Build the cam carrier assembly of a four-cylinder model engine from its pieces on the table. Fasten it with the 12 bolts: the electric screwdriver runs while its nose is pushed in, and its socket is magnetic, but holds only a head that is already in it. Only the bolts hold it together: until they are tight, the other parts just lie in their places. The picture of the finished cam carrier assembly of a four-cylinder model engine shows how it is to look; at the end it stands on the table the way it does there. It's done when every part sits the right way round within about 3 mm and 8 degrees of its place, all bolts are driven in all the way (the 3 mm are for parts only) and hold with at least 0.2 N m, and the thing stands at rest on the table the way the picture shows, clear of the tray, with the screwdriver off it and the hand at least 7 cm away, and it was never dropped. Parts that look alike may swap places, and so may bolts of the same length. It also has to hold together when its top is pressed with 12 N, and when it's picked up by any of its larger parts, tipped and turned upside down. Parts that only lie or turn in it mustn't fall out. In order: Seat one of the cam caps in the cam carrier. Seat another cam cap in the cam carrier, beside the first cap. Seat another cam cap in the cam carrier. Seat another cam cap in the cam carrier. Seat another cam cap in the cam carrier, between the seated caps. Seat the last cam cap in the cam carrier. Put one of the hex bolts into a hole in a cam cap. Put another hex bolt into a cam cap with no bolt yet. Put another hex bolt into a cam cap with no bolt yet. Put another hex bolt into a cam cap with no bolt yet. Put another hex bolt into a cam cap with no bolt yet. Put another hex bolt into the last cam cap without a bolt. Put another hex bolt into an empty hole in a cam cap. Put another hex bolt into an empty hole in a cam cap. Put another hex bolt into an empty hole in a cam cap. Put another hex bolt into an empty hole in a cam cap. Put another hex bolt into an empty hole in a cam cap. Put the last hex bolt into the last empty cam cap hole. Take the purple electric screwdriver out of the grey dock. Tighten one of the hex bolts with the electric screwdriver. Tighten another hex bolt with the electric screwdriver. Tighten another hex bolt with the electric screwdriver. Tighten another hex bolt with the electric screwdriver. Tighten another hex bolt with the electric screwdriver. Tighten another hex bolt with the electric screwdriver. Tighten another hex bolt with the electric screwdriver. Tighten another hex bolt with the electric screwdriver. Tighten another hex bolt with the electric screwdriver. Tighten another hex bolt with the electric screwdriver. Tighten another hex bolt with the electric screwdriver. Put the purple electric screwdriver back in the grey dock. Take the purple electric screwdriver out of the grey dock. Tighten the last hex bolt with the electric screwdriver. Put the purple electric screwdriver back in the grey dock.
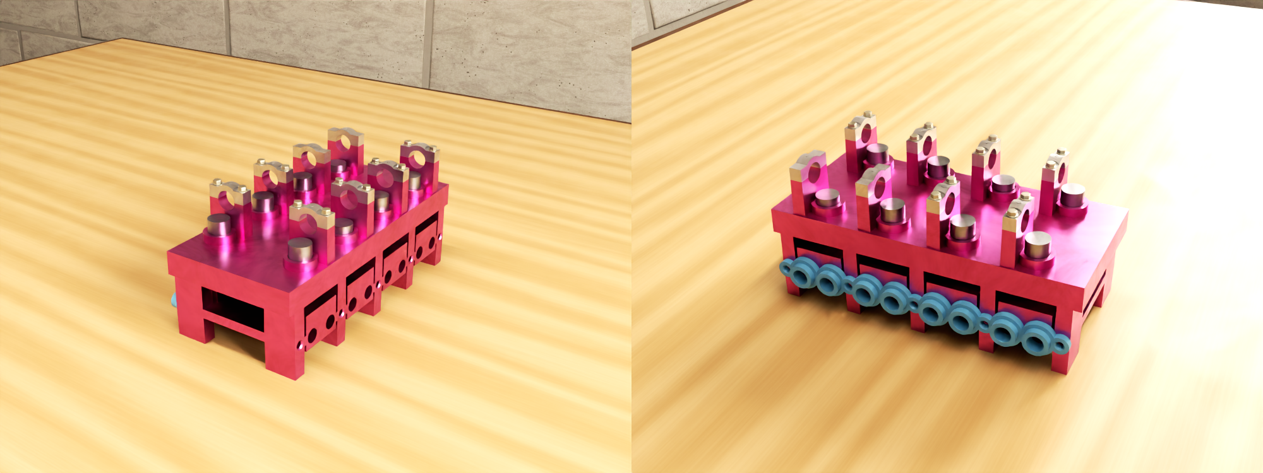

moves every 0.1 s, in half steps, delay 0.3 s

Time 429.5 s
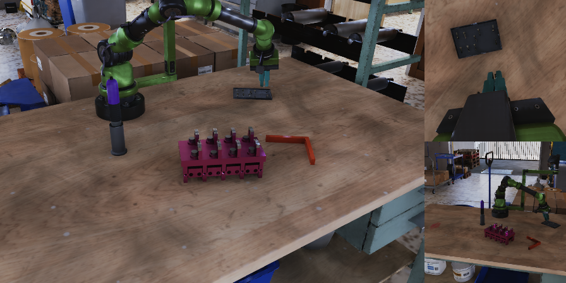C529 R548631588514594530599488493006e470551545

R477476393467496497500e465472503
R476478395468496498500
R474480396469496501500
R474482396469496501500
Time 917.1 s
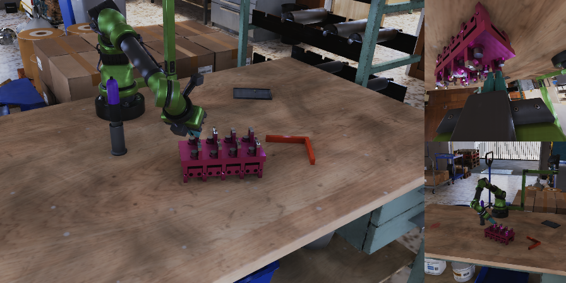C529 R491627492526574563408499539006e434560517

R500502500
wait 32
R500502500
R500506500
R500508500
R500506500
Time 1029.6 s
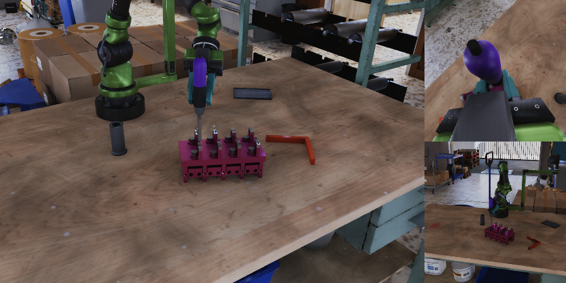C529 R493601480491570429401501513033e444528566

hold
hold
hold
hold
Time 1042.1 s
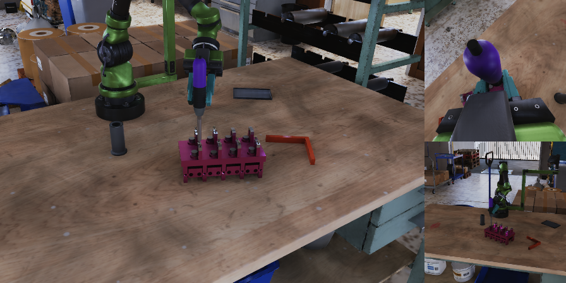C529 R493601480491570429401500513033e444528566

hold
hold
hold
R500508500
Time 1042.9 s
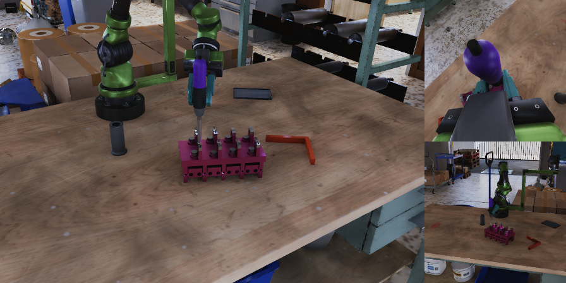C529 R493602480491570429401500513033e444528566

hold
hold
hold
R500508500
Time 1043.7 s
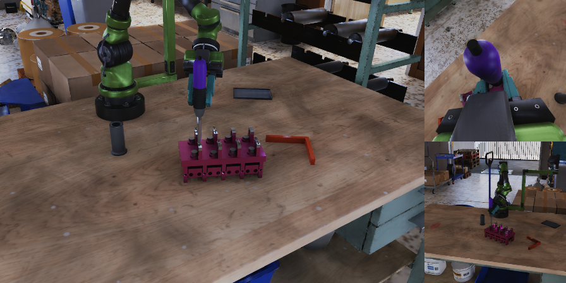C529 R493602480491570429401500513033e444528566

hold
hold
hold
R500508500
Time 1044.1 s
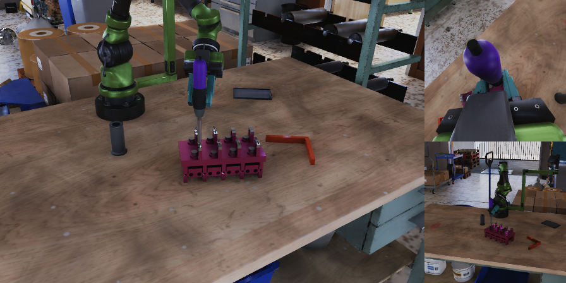C529 R493602480491570429401500513033e444528565

hold
hold
hold
hold
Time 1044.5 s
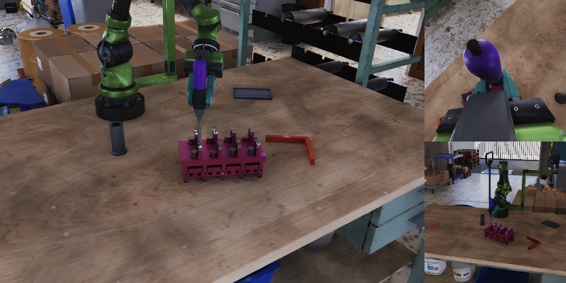C529 R493602480491570429401500513033e445528565

hold
R499508502
hold
hold
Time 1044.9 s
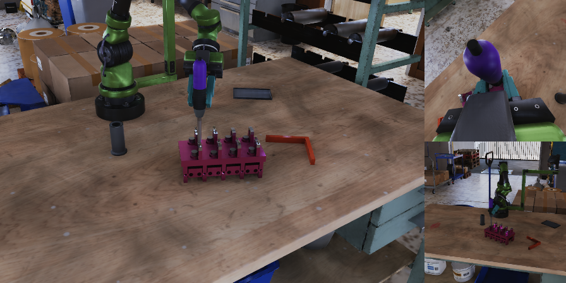C529 R493602480491570429401500513033e445528565

R500508500502500501500
hold
hold
hold
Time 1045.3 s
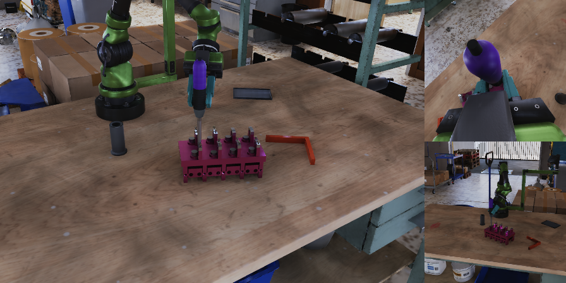C529 R493602480491570429401500513033e445528565

hold
hold
R498508499
hold
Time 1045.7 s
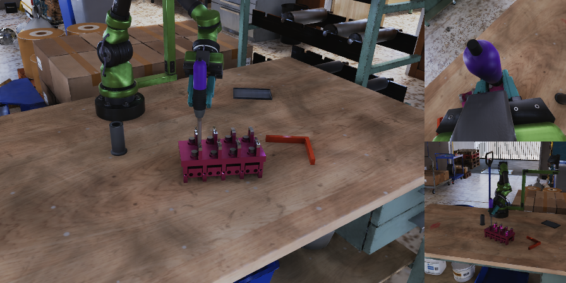C529 R493603480491570429401500513033e445528565

hold
hold
hold
hold
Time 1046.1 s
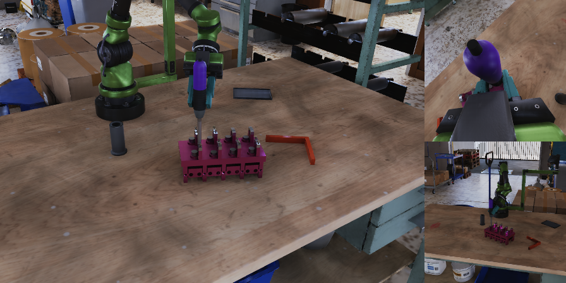C529 R493603480491570429401500513033e445528565

hold
R498508499
hold
hold
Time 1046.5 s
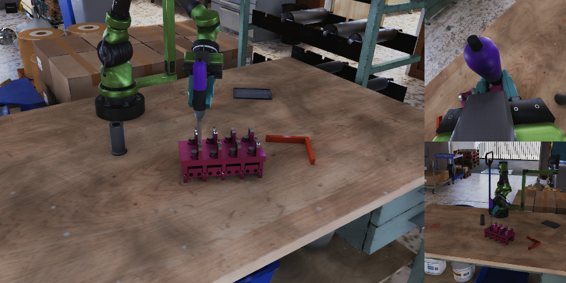C529 R493603480491570429401500512032e445528565

R500508500
hold
hold
hold
hold
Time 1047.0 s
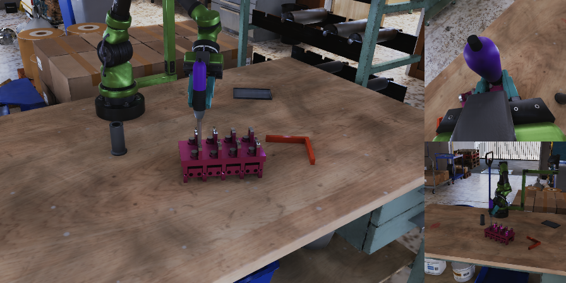C529 R493603480491570429401500513032e445528565

hold
hold
hold
hold
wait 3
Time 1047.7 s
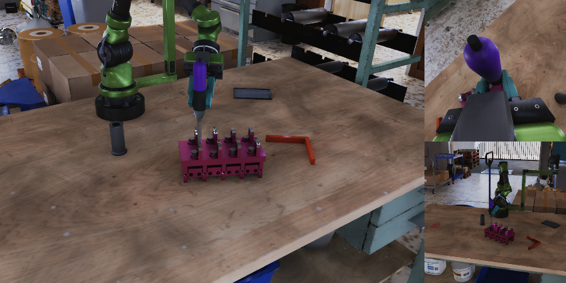C529 R493603480491570429401500513032e445528565

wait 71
R498506499
R498500499
R498492499
R500484500
R501472498
R501468493
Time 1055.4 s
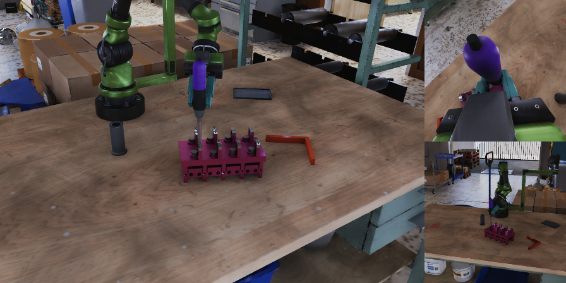C529 R493602480491570429401500513032e445528565

R503476487497500500500
R504484482
R504494482497500500500
R501500486
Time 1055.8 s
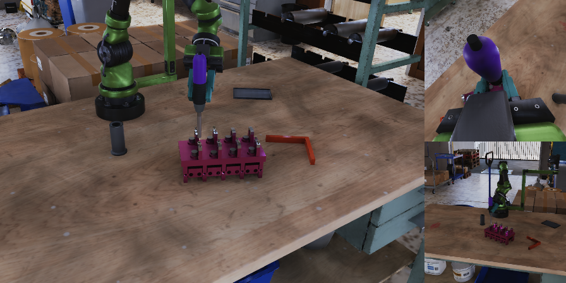C529 R493597479491570429401500513032e444528566

R500504490
R501504496
R501504498
hold
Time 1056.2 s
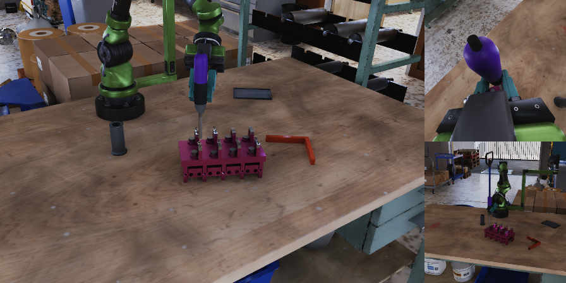C529 R494597476491569428401500513032e445529564

hold
hold
hold
hold
R500498500
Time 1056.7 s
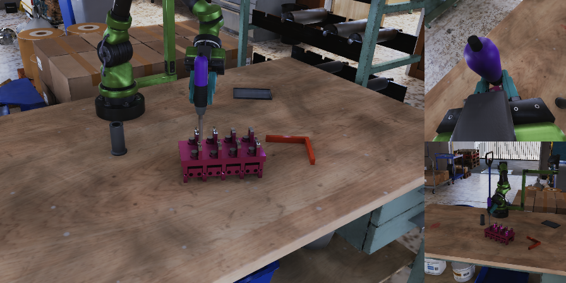C529 R494598475491569428401500513032e445529564

hold
hold
hold
hold
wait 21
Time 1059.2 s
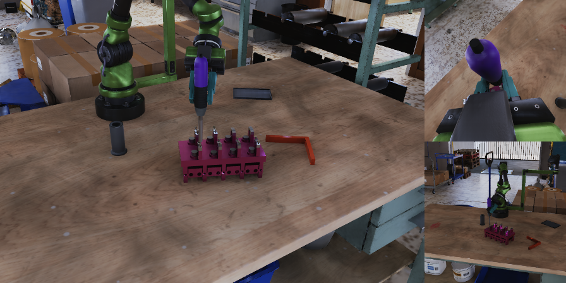C529 R494598475491569428401500513032e445529564

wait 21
R500500500
R498502499
R500506497
R500506497
R500504500
hold
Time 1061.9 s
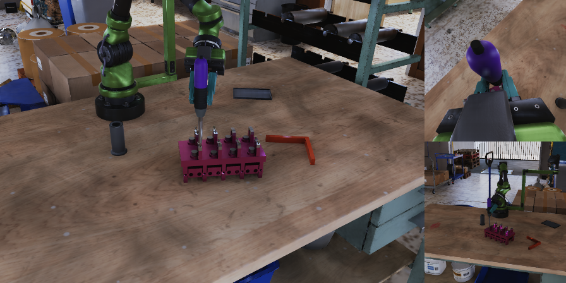C529 R494599475491569428401500513032e446529564

R500500500
R500500500
hold
hold
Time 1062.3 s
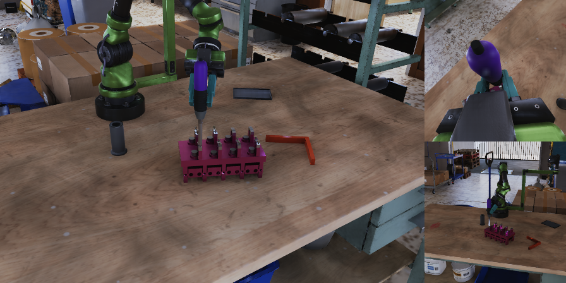C529 R494600475491569428401500513032e446529563

R500502500
hold
hold
hold
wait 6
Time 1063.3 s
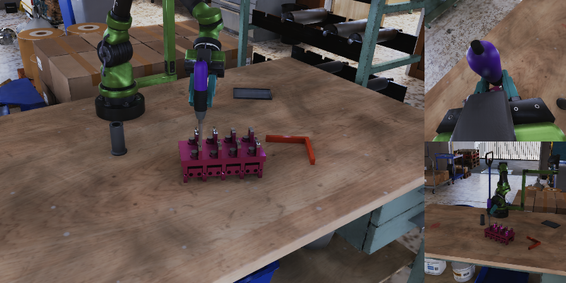C529 R494600475491569428401500513032e446529563

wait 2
R500498500
R499496502
R497496500
hold
R498498499
R500500500
hold
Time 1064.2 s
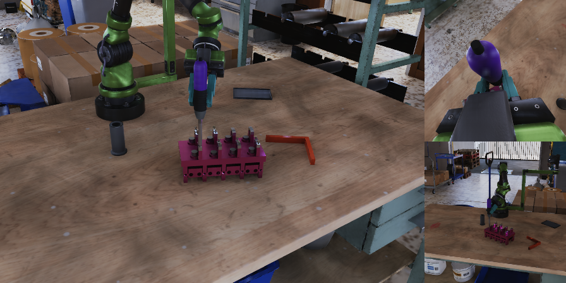C529 R494599475491569428401500513032e446529564

hold
R500502500
hold
hold
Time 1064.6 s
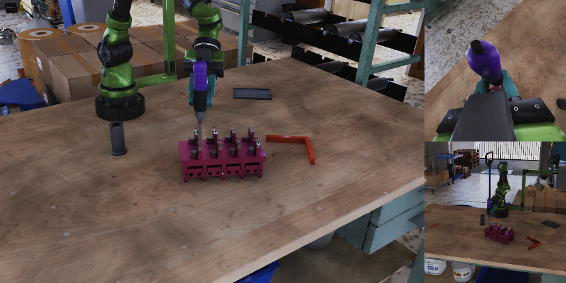C529 R494600475491569428401500513032e446529564

hold
hold
hold
hold
hold
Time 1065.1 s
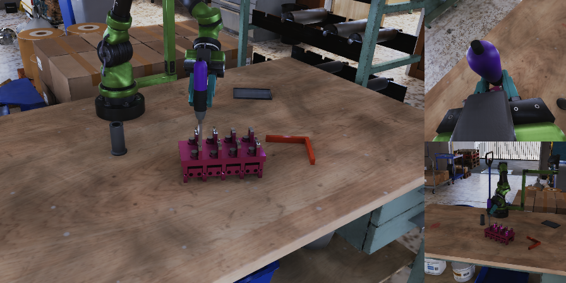C529 R494600475491569428401500513032e446529564

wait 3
R497504500
R497506500
R498506499
R498508499
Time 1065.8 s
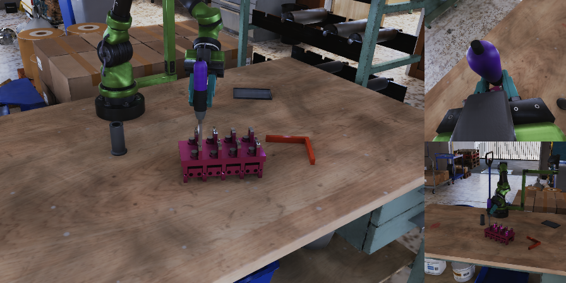C529 R494600475491569428401501513032e446529564

hold
hold
hold
R499506502
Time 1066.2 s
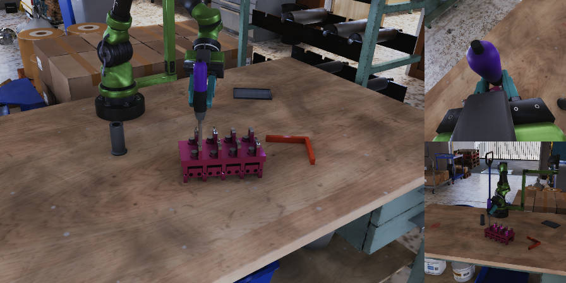C529 R494600475491569428401501513032e446529563

hold
R499508502
hold
R500510500
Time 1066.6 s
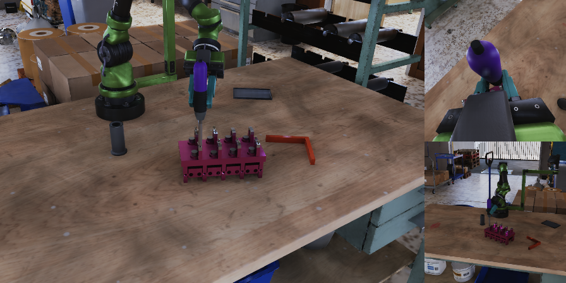C529 R494600475491569428401501513032e446529564

hold
hold
R499508502
hold
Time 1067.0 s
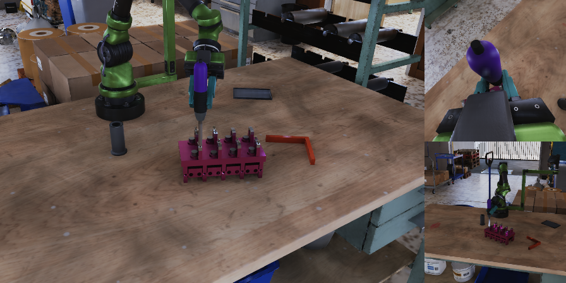C529 R494601475491569428401500513032e446529563

hold
hold
hold
hold
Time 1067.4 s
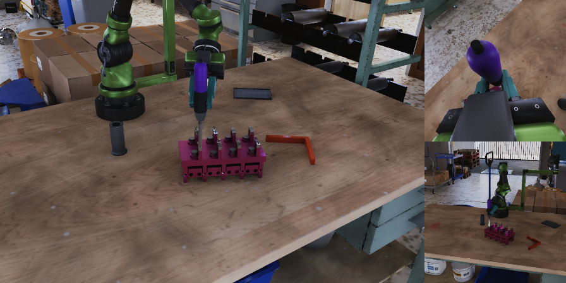C529 R494601475491568428401500513032e446529564

R498508499
hold
R497508500
R499508502
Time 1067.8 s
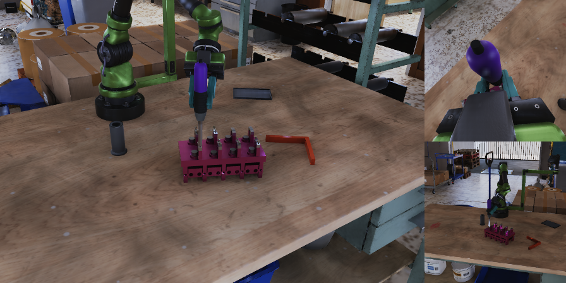C529 R494601475491569428401500513032e446529563

hold
hold
hold
hold
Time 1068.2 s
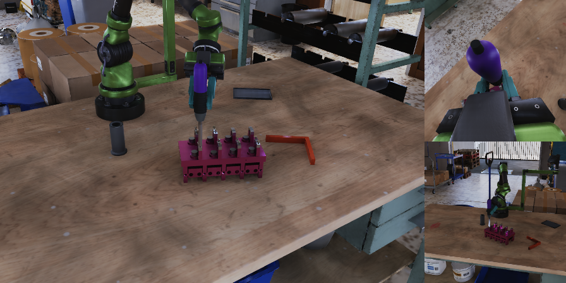C529 R494601475491569428401500513032e446529563

hold
R500508500
hold
R497508500
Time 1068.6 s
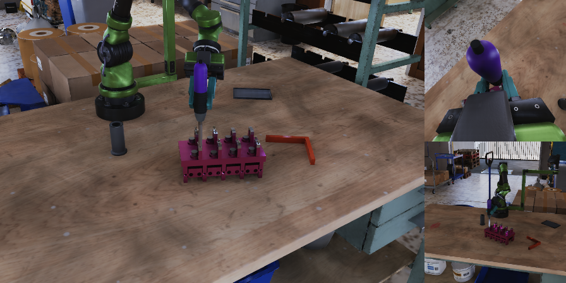C529 R494601475491569428401500513032e446529563

R497508500
hold
hold
R500508500
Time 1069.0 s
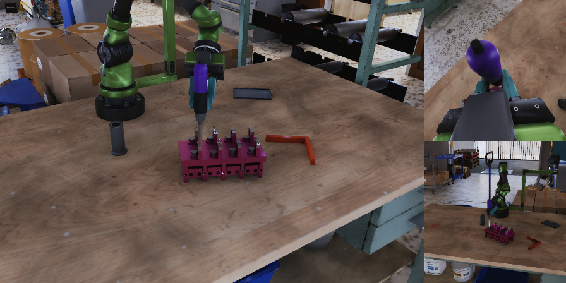C529 R494601475491569428401501513032e446529563

hold
hold
hold
R499508502
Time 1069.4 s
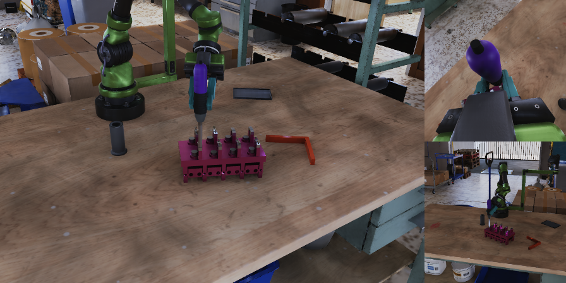C529 R494602475491569428401500513032e446529563

hold
hold
hold
R498508499
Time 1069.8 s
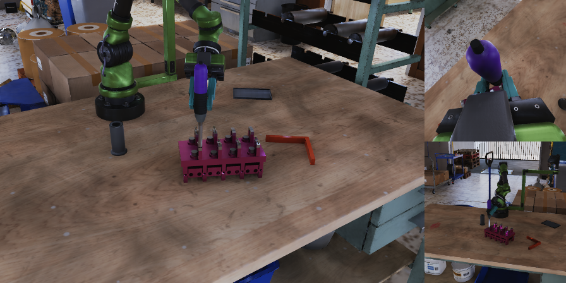C529 R494602475491568428401500513032e446529563

hold
hold
hold
R499508502
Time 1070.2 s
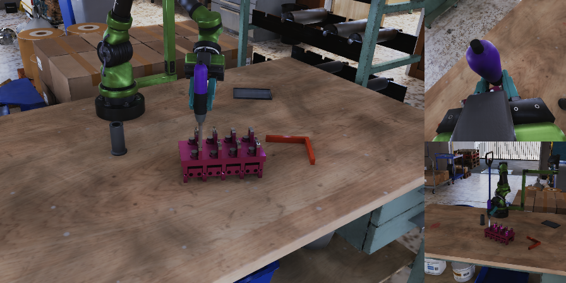C529 R494602475491569428401500513032e447529563

hold
hold
R498508499
hold
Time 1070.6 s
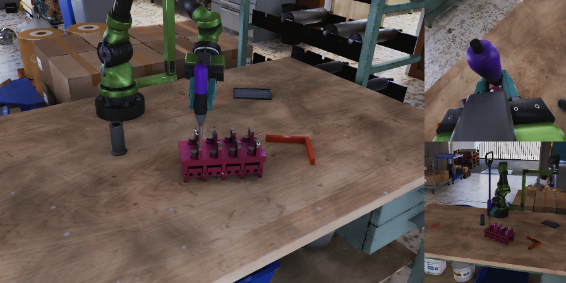C529 R494602475491568428401500512032e446529563

hold
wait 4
R497510500
hold
hold
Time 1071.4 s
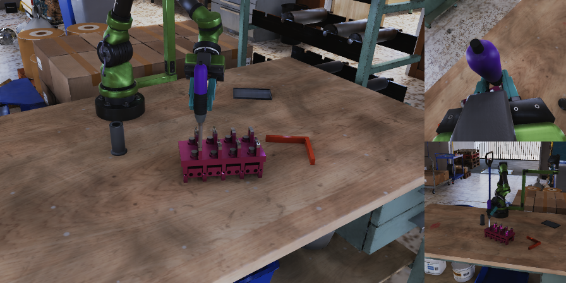C529 R494602475491569428401500513032e447529563

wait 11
R498504499
R500496500
R500486500
R502476501
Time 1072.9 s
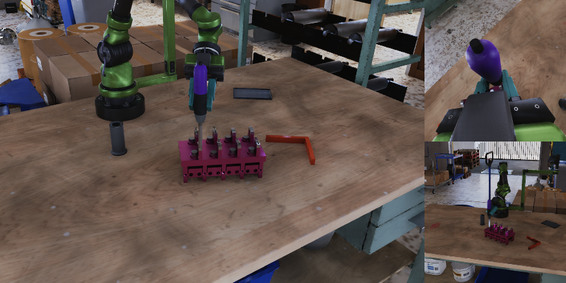C529 R494602475491569428401500513032e447529563

R510466503
R526468505
R536480506
R542490505
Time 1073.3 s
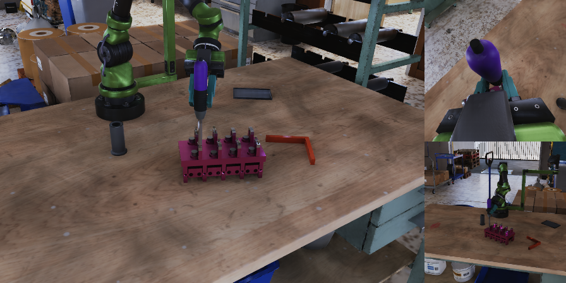C529 R495598475490569429401500513032e446529564

R539496505
R529500505
R520502503
R514504501
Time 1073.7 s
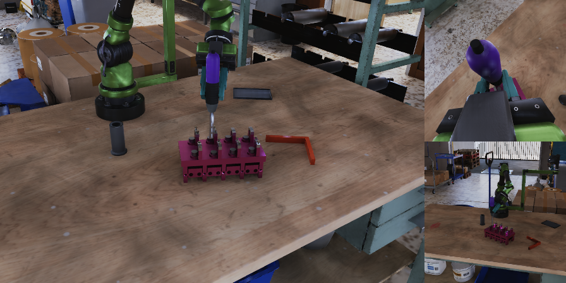C529 R503595477490569429401500513032e450531562

R509504502
R504504501
R502504501
hold
